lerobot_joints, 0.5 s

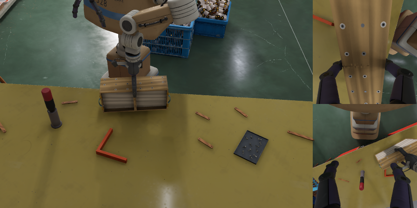R joints 139 -11 -92 84 -84 48 97, 284 8 1133, 0 0 -100, 0 100 0, 126, tips 0 -74 146, 0 74 147. L joints 113 33 -121 124 -65 5 -150, 325 245 899, 1 0 -100, -83 -55 -1, 80, tips 0 46 146, 0 -51 147. Torso joints 491. Base. Camera 1164 809 1781, -63 -34 -70, -49 87 1
{"right_j1.pos": 138.9, "right_j2.pos": -10.6, "right_j3.pos": -91.6, "right_j4.pos": 83.8, "right_j5.pos": -83.6, "right_j6.pos": 47.5, "right_j7.pos": 96.6, "right_grip.pos": 100, "right_thumb_x.pos": 0.0, "right_thumb_y.pos": -74.4, "right_thumb_z.pos": 146.1, "right_index_x.pos": 0.0, "right_index_y.pos": 73.6, "right_index_z.pos": 146.7, "left_j1.pos": 113.3, "left_j2.pos": 33.5, "left_j3.pos": -120.6, "left_j4.pos": 124.3, "left_j5.pos": -65.1, "left_j6.pos": 4.7, "left_j7.pos": -149.5, "left_grip.pos": 63, "left_thumb_x.pos": 0.0, "left_thumb_y.pos": 45.7, "left_thumb_z.pos": 145.7, "left_index_x.pos": 0.0, "left_index_y.pos": -50.9, "left_index_z.pos": 147.3, "t1.pos": 491.3, "forward.pos": 0.0, "left.pos": 0.0, "turn_left.pos": 0.0}

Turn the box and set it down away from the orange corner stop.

{"right_j1.pos": 138.9, "right_j2.pos": -10.7, "right_j3.pos": -91.6, "right_j4.pos": 83.8, "right_j5.pos": -83.6, "right_j6.pos": 47.5, "right_j7.pos": 96.6, "right_grip.pos": 100, "right_thumb_x.pos": 0.0, "right_thumb_y.pos": -74.4, "right_thumb_z.pos": 146.1, "right_index_x.pos": 0.0, "right_index_y.pos": 73.6, "right_index_z.pos": 146.8, "left_j1.pos": 110.2, "left_j2.pos": 30.1, "left_j3.pos": -120.5, "left_j4.pos": 125.9, "left_j5.pos": -63.8, "left_j6.pos": 1.4, "left_j7.pos": -153.3, "left_grip.pos": 52, "left_thumb_x.pos": 0.0, "left_thumb_y.pos": 13.1, "left_thumb_z.pos": 138.9, "left_index_x.pos": 0.0, "left_index_y.pos": -1.2, "left_index_z.pos": 135.9, "t1.pos": 491.4, "forward.pos": -0.1, "left.pos": 0.2, "turn_left.pos": 0.0}
